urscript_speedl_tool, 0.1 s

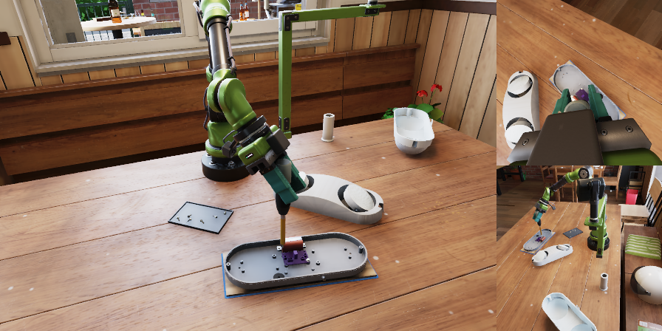R 70 361 546, 54 79 -28, -46 0 -89, 35. Camera 556, -2 49 87, 100 5 0

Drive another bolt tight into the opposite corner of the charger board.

speedl(in_tool([-0.030, -0.004, 0.034, 0.00, 0.00, 0.00]), a=5)
rq_move(255)
